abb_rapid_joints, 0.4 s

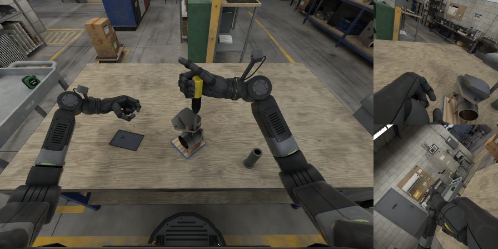R joints 38 21 -24 103 107 -60 40, 408 22 1154, -57 82 1, 82 57 3, 0, tips 66 95 80, 22 47 75, 5 43 75, -11 42 74, -29 44 74. L joints 29 33 -7 85 90 -78 7, 492 199 961, -29 -78 -56, -94 35 0, 7, tips 18 -31 106, 18 -62 107, 6 -44 74, -10 -40 66, -21 -39 59. Torso joints 326. Base. Head 0 50. Camera 79 1 1412, 63 0 -78, 0 -100 0
T_ROB_R: MoveAbsJ [37.9,21.0,-24.4,103.3,106.6,-60.0,40.5], vmax, fine, tool0;
T_ROB_R: g_MoveTo 0.0;
T_ROB_R: Set_thumb [65.8,94.7,79.5];
T_ROB_R: Set_index [22.0,46.6,74.7];
T_ROB_R: Set_middle [4.9,43.4,74.6];
T_ROB_R: Set_ring [-11.2,42.3,74.4];
T_ROB_R: Set_little [-28.6,44.1,74.2];
T_ROB_L: MoveAbsJ [28.9,33.1,-7.2,85.3,90.4,-77.9,7.4], vmax, fine, tool0;
T_ROB_L: g_MoveTo 6.7;
T_ROB_L: Set_thumb [17.8,-31.5,105.8];
T_ROB_L: Set_index [17.9,-62.4,107.4];
T_ROB_L: Set_middle [6.4,-43.8,73.8];
T_ROB_L: Set_ring [-9.9,-40.3,65.9];
T_ROB_L: Set_little [-20.9,-39.4,59.2];
Set_torso [326.5];
Set_base [0.0,0.0,0.0];
Set_head [0.0,49.9];

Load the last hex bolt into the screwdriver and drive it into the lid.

T_ROB_R: MoveAbsJ [45.5,20.2,-25.1,102.6,105.4,-59.8,47.6], vmax, fine, tool0;
T_ROB_R: Set_thumb [64.6,95.6,79.0];
T_ROB_R: Set_index [22.7,47.1,71.0];
T_ROB_R: Set_middle [4.9,44.0,70.1];
T_ROB_R: Set_ring [-11.3,42.7,70.7];
T_ROB_R: Set_little [-28.7,43.7,72.4];
T_ROB_L: MoveAbsJ [28.9,33.2,-7.2,85.3,90.5,-77.9,7.4], vmax, fine, tool0;
T_ROB_L: g_MoveTo 7.0;
T_ROB_L: Set_thumb [18.2,-31.8,105.8];
T_ROB_L: Set_index [17.9,-62.3,107.2];
T_ROB_L: Set_middle [6.4,-43.9,73.6];
T_ROB_L: Set_ring [-9.9,-40.1,66.0];
T_ROB_L: Set_little [-20.6,-39.5,59.3];
Set_base [0.0,0.1,0.0];
